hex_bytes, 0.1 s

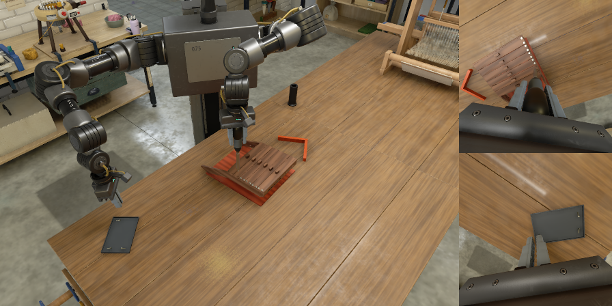R -406 910 784, 13 99 2, 3 2 -100, 7. L 8 759 923, 0 100 0, -98 0 -17, 35. Base. Camera 1008, -2 66 75, 100 3 0

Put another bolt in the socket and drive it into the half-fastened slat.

79F81486F7E07A780FECA800800800800800800C6A800800800
